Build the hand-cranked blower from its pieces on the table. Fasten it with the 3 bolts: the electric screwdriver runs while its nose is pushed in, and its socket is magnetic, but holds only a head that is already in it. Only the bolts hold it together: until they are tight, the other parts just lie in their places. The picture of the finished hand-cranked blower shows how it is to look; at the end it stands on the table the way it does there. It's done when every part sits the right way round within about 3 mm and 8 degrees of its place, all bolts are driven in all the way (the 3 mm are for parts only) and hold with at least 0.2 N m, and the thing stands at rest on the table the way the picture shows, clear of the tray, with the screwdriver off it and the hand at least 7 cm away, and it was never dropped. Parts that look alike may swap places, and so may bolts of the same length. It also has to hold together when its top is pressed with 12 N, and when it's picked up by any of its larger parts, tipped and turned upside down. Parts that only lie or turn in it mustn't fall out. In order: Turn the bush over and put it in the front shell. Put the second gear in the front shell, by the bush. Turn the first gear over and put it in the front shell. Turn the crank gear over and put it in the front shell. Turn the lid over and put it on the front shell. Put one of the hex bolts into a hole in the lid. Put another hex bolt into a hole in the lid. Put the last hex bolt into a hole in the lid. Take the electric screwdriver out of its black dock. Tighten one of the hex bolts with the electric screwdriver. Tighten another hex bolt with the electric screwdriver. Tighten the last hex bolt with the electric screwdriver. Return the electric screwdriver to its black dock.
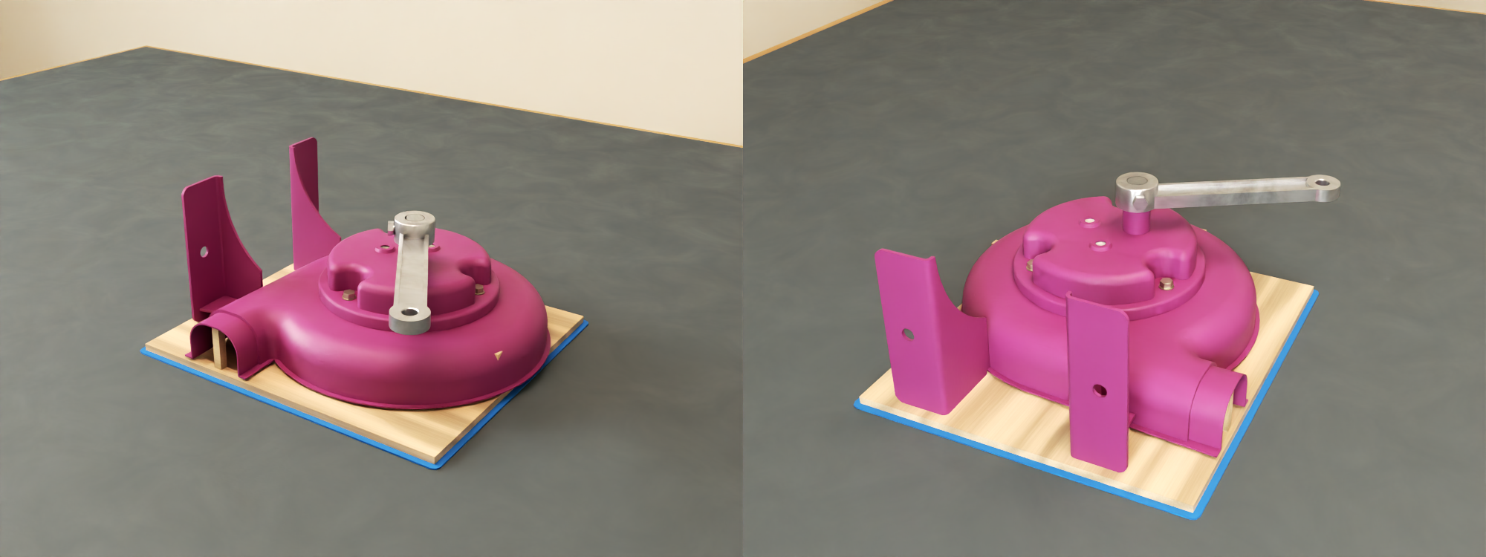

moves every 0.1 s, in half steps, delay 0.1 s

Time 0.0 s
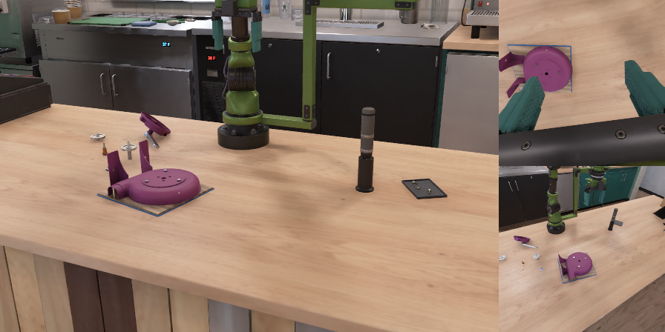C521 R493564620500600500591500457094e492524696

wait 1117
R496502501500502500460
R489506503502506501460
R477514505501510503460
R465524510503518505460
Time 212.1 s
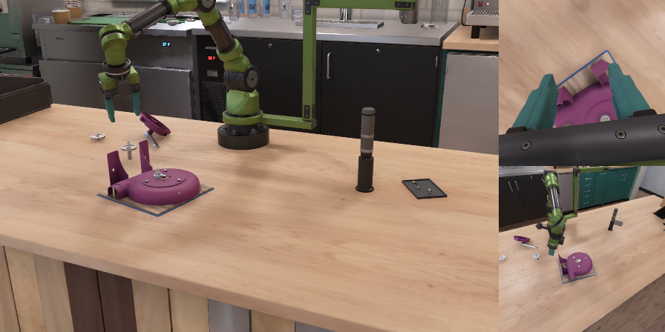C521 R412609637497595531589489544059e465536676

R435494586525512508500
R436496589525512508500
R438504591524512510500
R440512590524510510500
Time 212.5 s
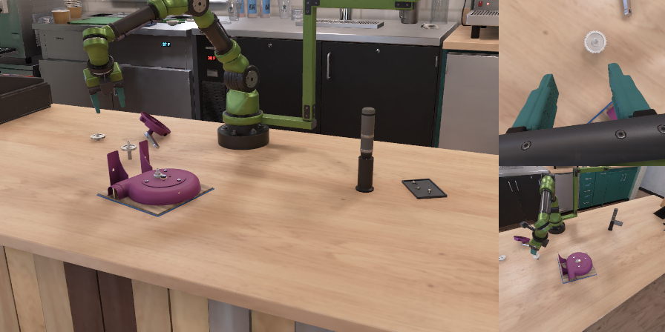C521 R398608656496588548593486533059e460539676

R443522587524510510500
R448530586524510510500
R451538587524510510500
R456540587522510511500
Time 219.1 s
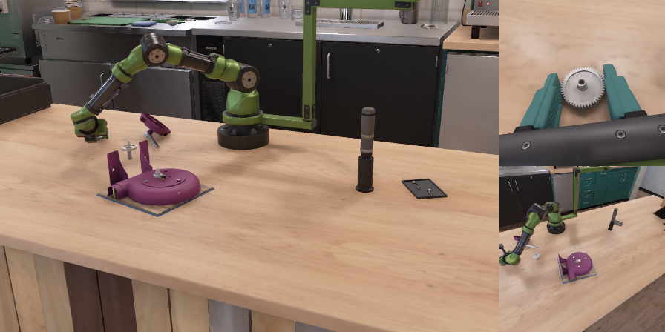C521 R369651725493550586600500508049e431571673

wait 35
R500496500
R501490498
R501482498498500499500
R501474496496500499500
R503476490490500499500
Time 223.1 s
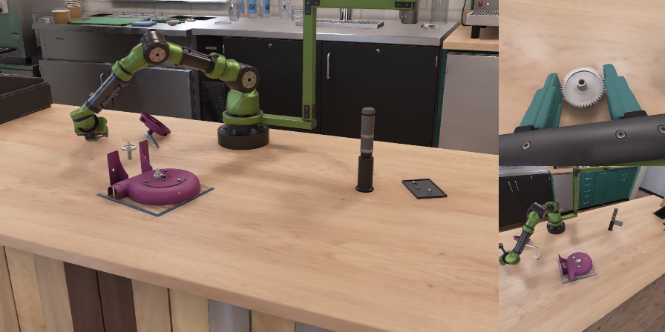C521 R369649724493551586600500508049e432569673

R505482478479500500500
R505490470471500499500
R507496464465500497500
R506498462463500497500
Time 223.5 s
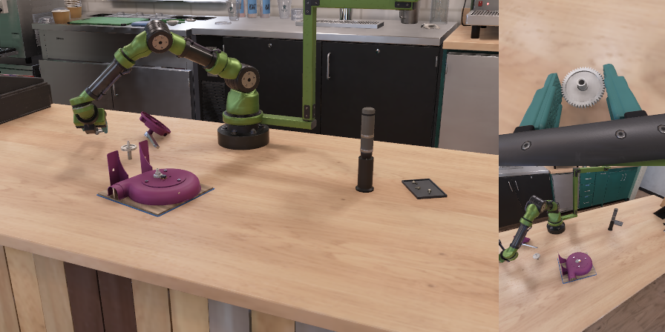C521 R370645720493562578600500509049e435561677

R504500459463500497500
R506502456461500496500
R508502454461500496500
R508500454463500497500
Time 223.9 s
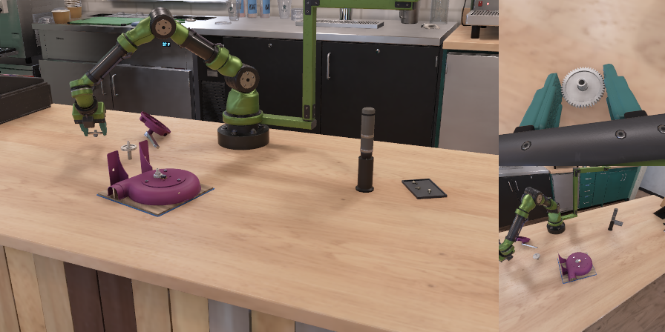C521 R371645711495581558600500509049e437553684

R508500456463500497500
R507500458461500496500
R507500458461500496500
R509500457461500496500
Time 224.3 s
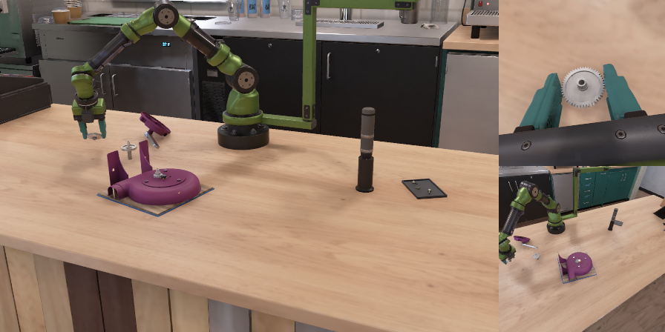C521 R372645702497594534600500509049e438548693

R509502457461500496500
R509502457461502496500e503492524
R511502457463502497500e505492512
R512500456463500499500e505494510
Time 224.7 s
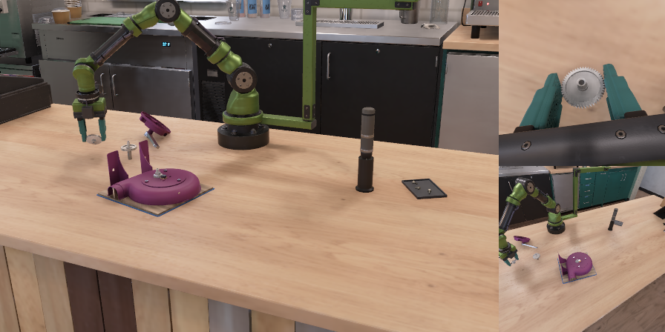C521 R374645693500600506600500508049e439545700

R511500457461500498500e500496513
R512502456461500496500e499500510
R512502456461500496500e495504509
R512500456461500496500e493506508
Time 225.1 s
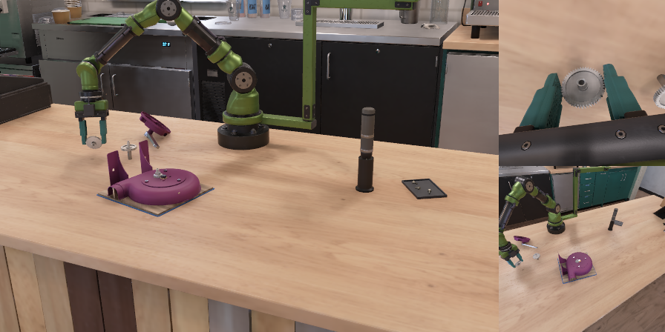C521 R377645683501598478600501508049e439544702

R512498456463500497500e491508508
R510500455463500497500e488510505
R509502457461500496500e485514502
R511502459461500496500e483518501
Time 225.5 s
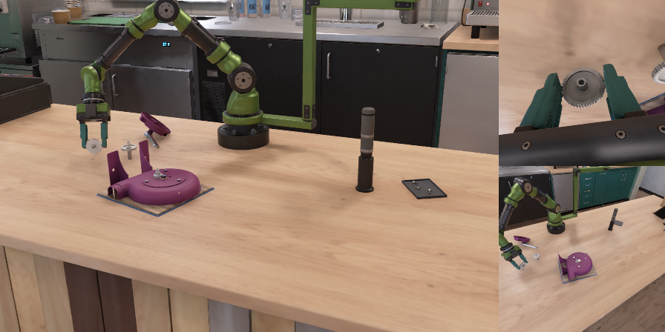C521 R379645673504588452600500508049e438546703

R513502460461500496500e481520500
R512506462465500497500e479522500
R513508466467500498500e479524500
R512514476475500498500
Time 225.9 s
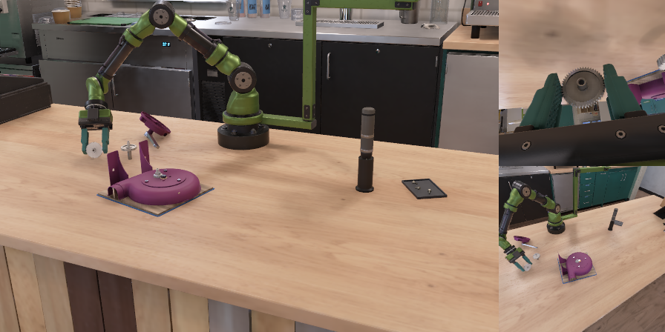C521 R382646665506571430600500508049e434550703

R508520488485500500500e484520497
R504520495
R500518500500500500500
R496512505506500500500
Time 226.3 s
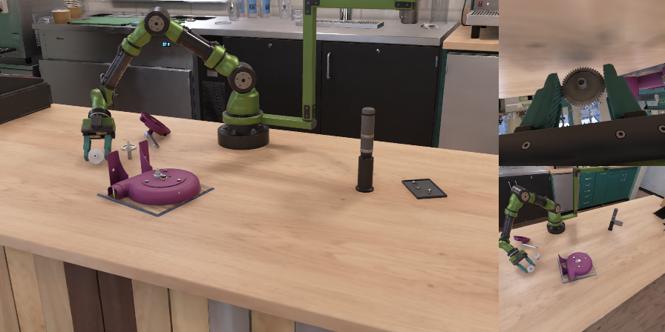C521 R384650661506562421600500508049e430555703

R498508506512500502500
R500506506516500501500
R500506506518500502500
R500506506520500502500
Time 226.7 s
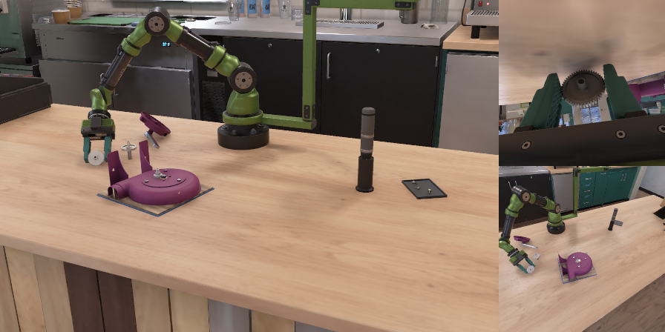C521 R383651662506567426600501508049e431554701

R498504506520500502500
R500504506519500500500
R500502506519500500500
R499502508520500502500
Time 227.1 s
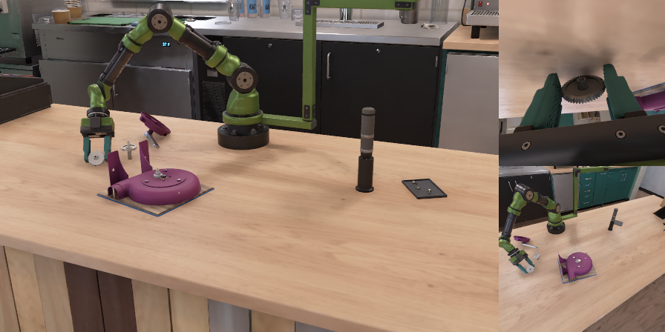C521 R383652664505576436600500508049e434552696

R498502506518500502500
R498502506518500502500
R499502504518500502500
R501502504520500502500
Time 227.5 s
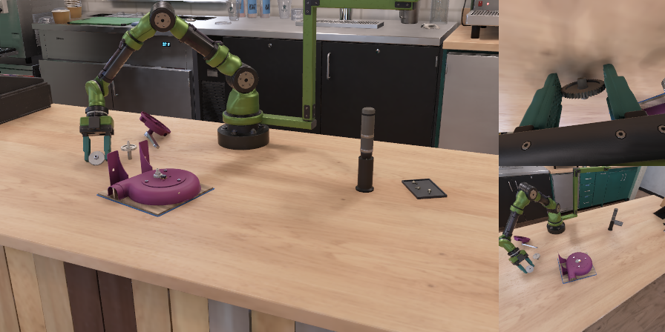C521 R383652665504585447600500508049e436550692

R500502506520500502500
R500502506518500502500
R498502508518500502500
R499502508518500502500
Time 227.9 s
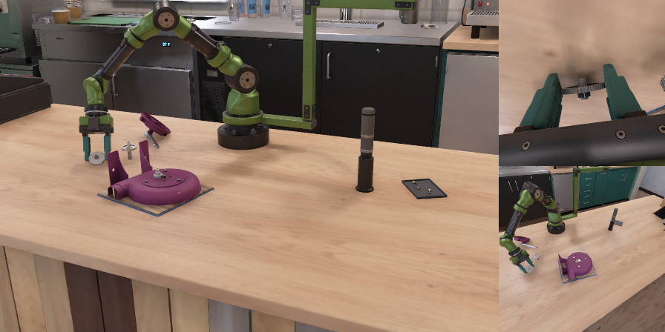C521 R383653666503591459600501508049e439549687

R499502508516500501500
R500502506512500502500
R499502508508500501500
R501502504504500499500
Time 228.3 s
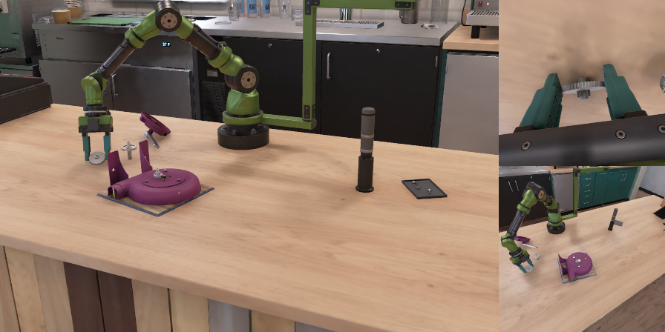C521 R382653668502595470600501508049e441549683

hold
hold
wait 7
R500500500500500500512
hold
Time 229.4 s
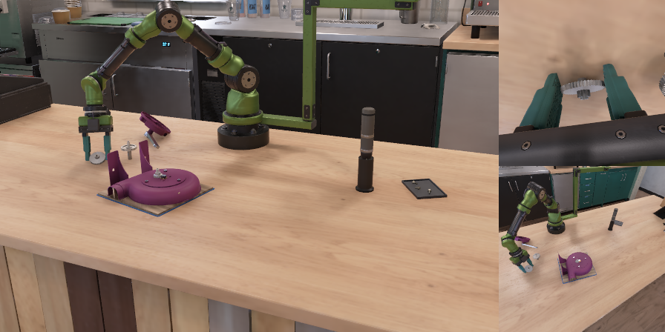C521 R382653669502596472600500508049e442549682

hold
hold
R499498502
R499494502
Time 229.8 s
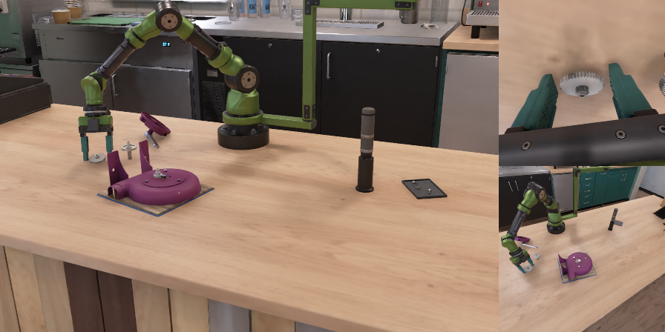C521 R382653669502596472600500508061e442549682

R499484504
R498474506
R499468510
R499468510
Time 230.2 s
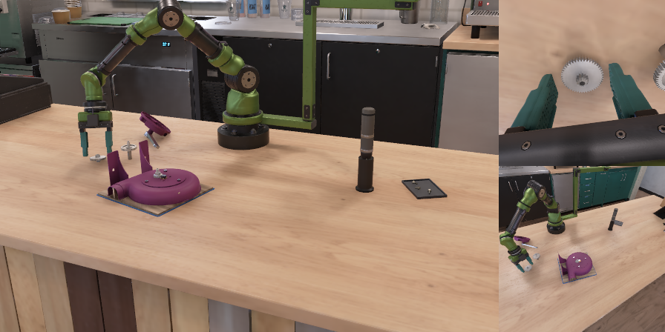C521 R382649670502596472600501508061e443547683

R499472508
R500480506
R501488504
hold
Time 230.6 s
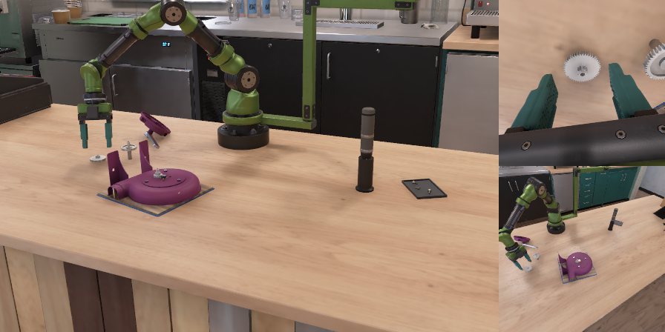C521 R382644671502596472600501508061e445544685

R499498502
hold
R500500500
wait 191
R500500500502500501497
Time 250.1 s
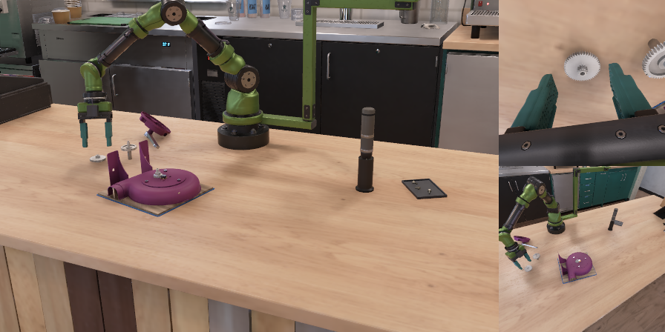C521 R382643672502596472600500508061e445544685

R501494498504500501496
R501488496508500501508
R501482490516500501500
R498482485525500502500
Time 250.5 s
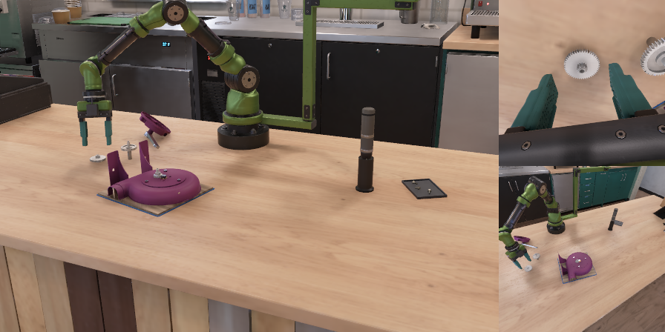C521 R382642671501597477600500508059e446544684

R499488483529500503497
R501498484527500502500
R502504488520500502500
R501506492513498500500
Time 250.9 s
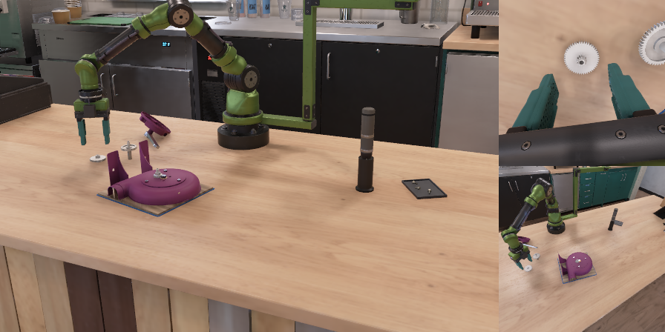C521 R382640668500600496600501508054e450545676

R501504498506500500497
R500502500502500501500
R500500500500500500497
hold
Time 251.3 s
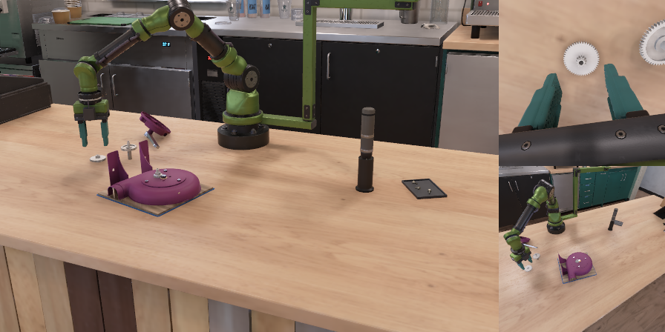C521 R383640667500600500600500509048e451546673

R500500500500500500497
hold
R500500500500500500497
hold
